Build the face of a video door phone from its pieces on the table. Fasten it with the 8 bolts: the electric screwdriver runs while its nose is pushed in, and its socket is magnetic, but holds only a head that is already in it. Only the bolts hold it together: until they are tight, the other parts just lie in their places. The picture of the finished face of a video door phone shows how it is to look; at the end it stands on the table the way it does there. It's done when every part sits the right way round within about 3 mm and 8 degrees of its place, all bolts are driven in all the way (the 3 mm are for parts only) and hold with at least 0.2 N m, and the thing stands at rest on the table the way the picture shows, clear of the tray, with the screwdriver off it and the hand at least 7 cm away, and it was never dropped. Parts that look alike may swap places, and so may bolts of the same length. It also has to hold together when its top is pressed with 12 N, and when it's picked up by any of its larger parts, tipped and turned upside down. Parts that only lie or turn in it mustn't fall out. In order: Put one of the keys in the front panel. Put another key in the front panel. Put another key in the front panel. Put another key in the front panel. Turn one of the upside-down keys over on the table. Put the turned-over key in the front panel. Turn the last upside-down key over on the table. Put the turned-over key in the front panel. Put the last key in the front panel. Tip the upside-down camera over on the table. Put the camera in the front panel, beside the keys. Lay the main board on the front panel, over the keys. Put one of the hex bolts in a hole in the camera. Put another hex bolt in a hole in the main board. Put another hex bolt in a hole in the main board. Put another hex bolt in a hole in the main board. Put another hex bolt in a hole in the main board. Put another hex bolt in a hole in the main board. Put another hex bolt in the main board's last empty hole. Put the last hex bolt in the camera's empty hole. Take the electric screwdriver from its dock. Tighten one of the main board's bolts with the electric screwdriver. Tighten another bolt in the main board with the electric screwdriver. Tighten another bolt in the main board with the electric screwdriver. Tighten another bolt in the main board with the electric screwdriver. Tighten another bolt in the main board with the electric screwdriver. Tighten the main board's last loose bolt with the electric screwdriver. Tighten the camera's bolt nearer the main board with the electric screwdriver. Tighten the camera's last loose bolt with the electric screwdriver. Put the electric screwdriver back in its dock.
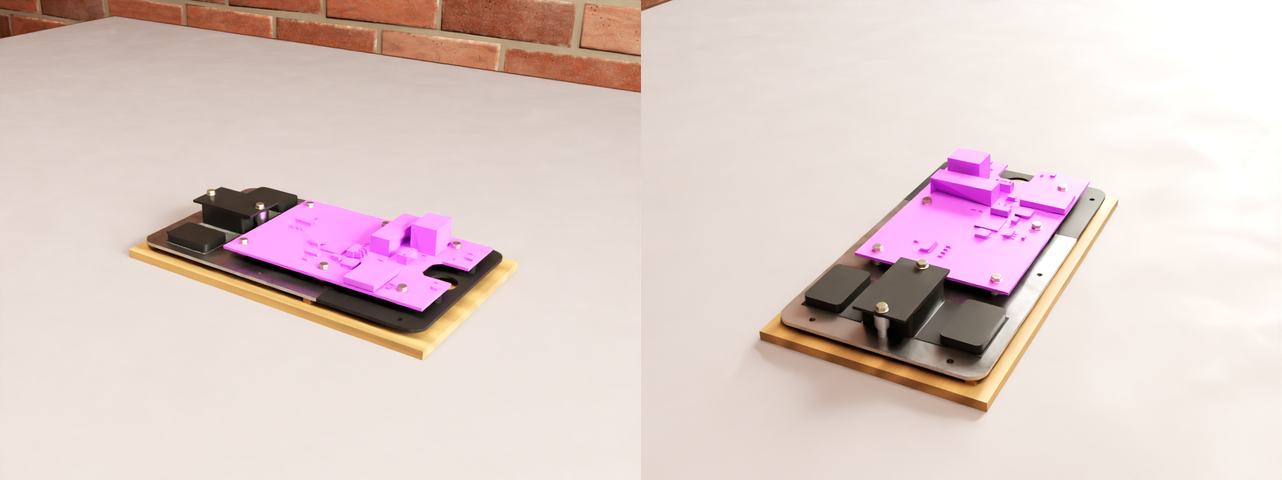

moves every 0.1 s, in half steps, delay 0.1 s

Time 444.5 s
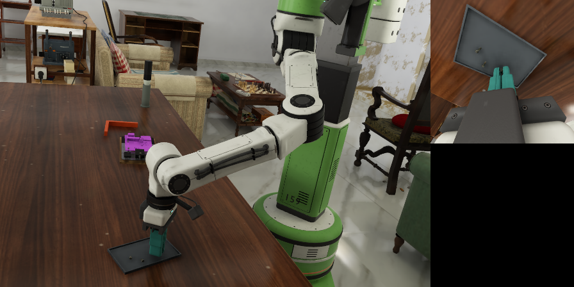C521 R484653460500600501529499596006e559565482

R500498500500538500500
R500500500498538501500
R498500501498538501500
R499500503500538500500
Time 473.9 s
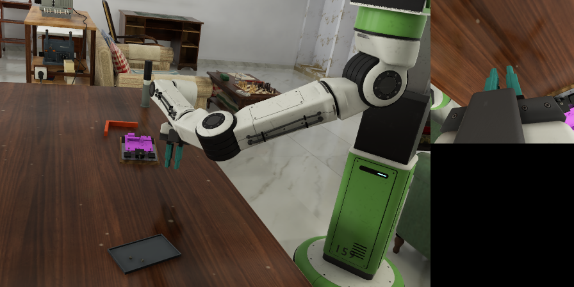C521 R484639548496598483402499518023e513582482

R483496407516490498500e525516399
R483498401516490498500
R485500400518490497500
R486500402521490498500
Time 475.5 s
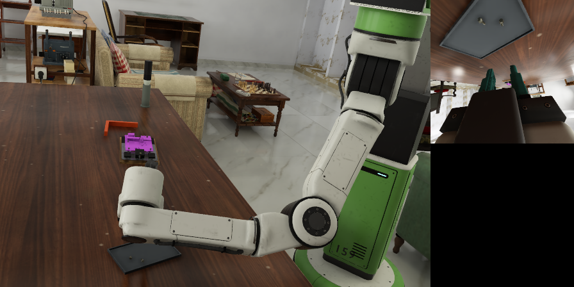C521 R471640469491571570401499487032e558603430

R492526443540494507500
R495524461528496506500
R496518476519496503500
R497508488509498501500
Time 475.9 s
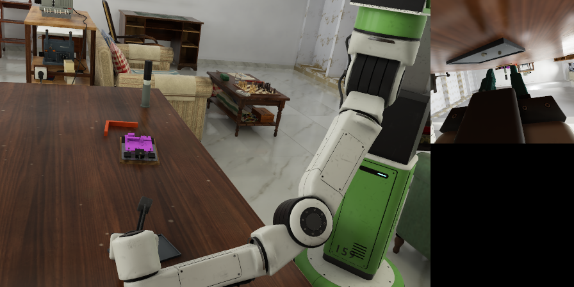C521 R470645458485549586401499483032e556604432

R499502498
hold
hold
hold
hold
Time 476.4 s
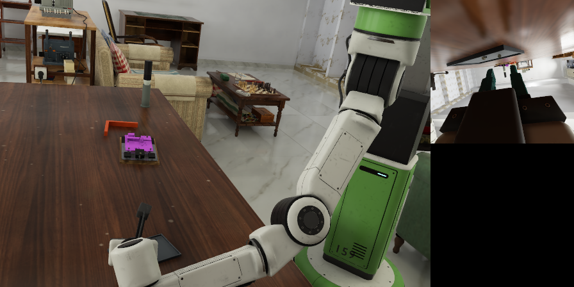C521 R470646457484547587402499483032e555604432

hold
R500500500
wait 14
R500500500500500500480
R500502500
R500504500
R500508500
R500512500
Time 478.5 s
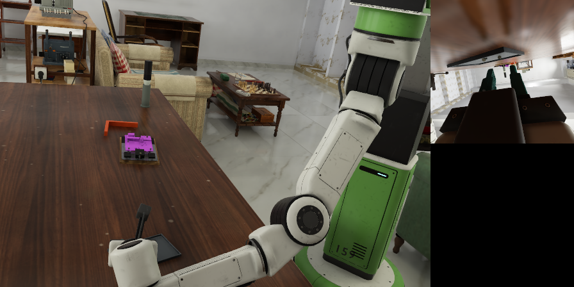C521 R470647457484547587402499483026e555604432

R500512500
R500512500
R500512500
R500510500
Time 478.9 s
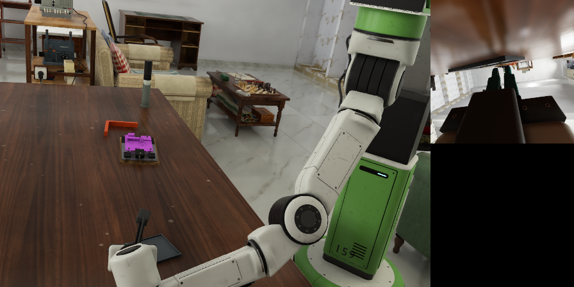C521 R470649457484547587401499483012e554604433

R500508500
R500508500
R500508500
R500506500
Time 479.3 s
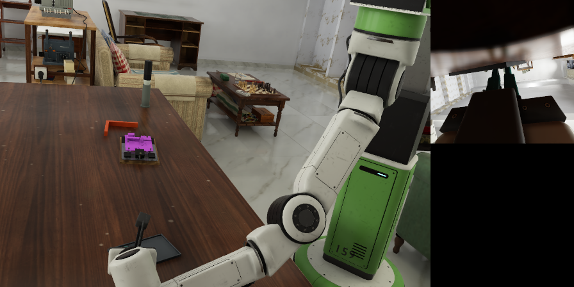C521 R470651457484547587401499483012e553603433

hold
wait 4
R500502500500500500488
hold
hold
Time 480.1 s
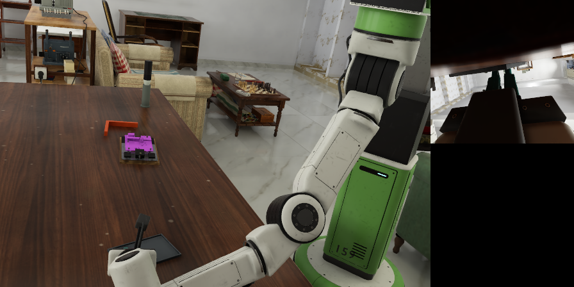C521 R470652456484546587402499483012e553603434

hold
hold
hold
hold
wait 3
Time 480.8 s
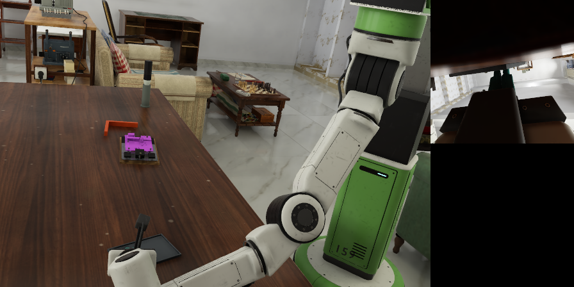C521 R470652456484546587402499483005e553603434

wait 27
R501500502
R501496502
R501488502
R500474500
R500462500e514496486
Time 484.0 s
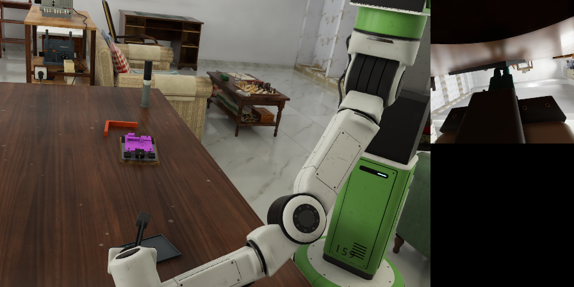C521 R470650457484547587402499483005e553604433

R500454500
R500454500
R500462500500500500500
R500472500
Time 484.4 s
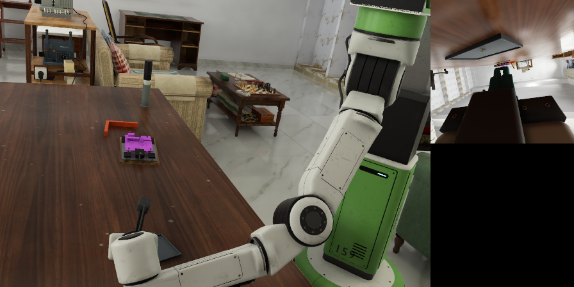C521 R470641457484547587402499483005e556603431

R500484500
hold
hold
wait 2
B499499500
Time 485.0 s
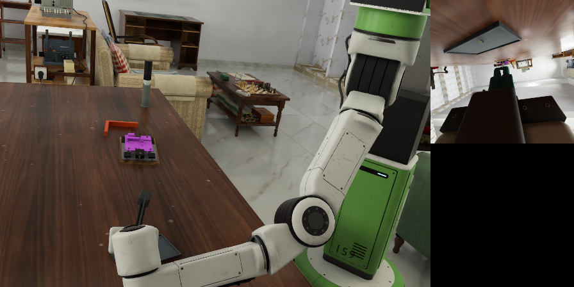C521 R470638457484547587402499483005e557603430

B496494500
R501500502 B490486500
B484478500
B479471500
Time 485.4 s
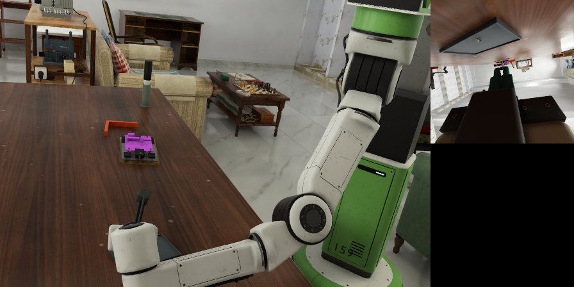C521 R468638460484547587402499483005e555603434

B475466501
B472462501
B471461500
B472462500
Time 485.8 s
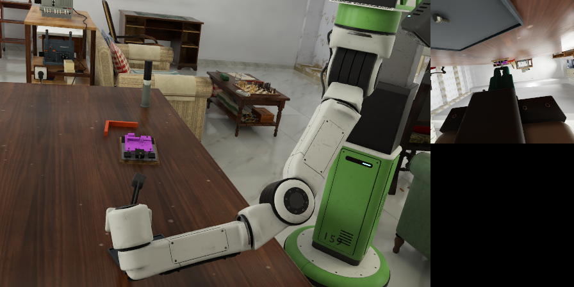C521 R463638477484547587402499482005e550603451

B475465500
B479471500
B483478500
B489485500
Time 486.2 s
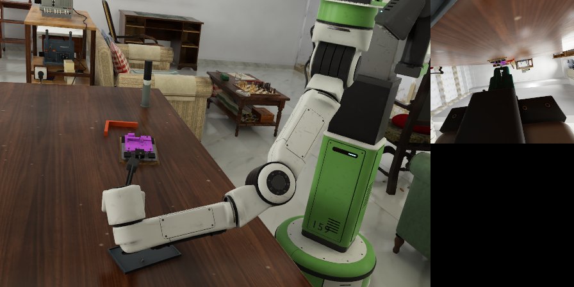C521 R457638495484547587402499482005e544603468

hold
hold
hold
hold
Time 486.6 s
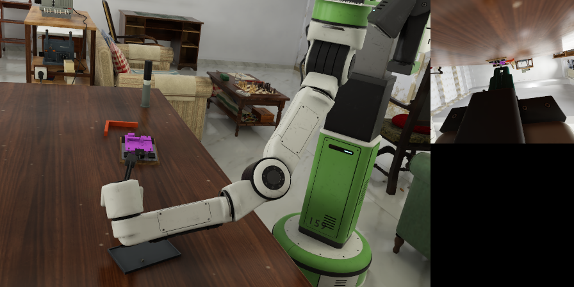C521 R456638499484547587402499482005e543603473

hold
hold
hold
hold
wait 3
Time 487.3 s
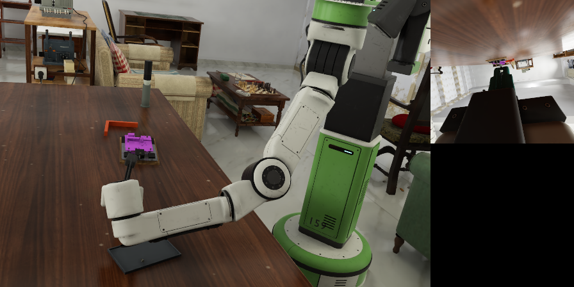C521 R455638499484547587402499482005e543603473

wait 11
R500498511497504499500
R501498523493508499500
R503498544487516499500
R504500561480522499500
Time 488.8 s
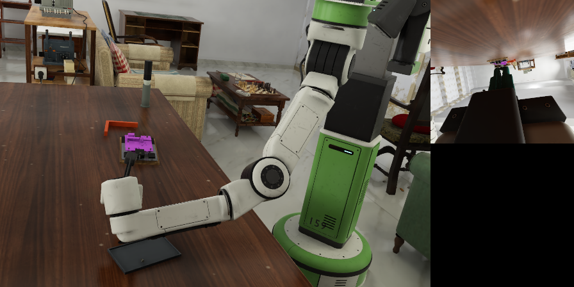C521 R455638501487549586401499485005e542603473

R503498581476528499500
R504498594474532500500
R504498598471534503500
R504498598472536505500
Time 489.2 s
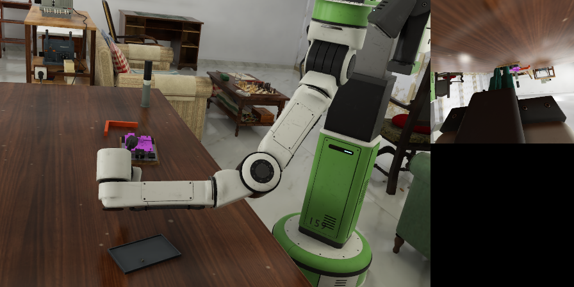C521 R456638517503563578400499505005e536601475

R504498598472534505500e446472520
R503500596473534507500
R502500594472534510500
R503500596472534511500
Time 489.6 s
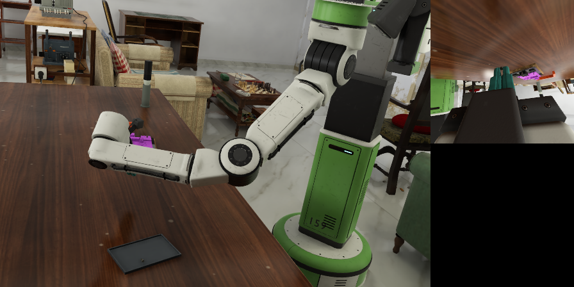C521 R457638538518578560405499531005e525596480

R506500597475534513500
R506500599476534514500
R504500600476534516500
R504500598477534518500e446462568
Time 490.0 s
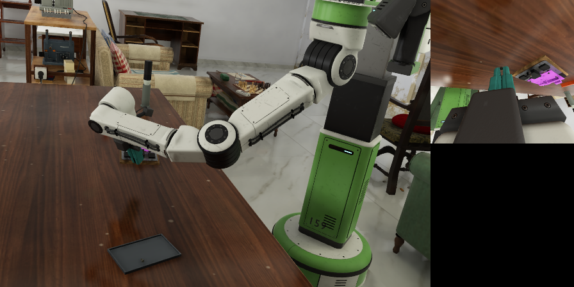C521 R458639558523590537416499554005e512590491

R504498598478534520500
R504498598479534522500
R506500599481534523500
R504500600484534524500
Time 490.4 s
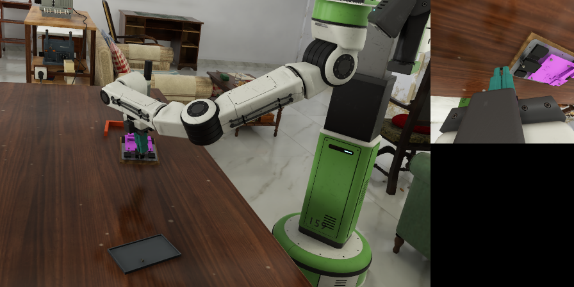C521 R458639579517597516432499574005e501582507

R505500602484536524500e472464589
R504500600485536526500
R502502599487534527500
R504506598490534528500
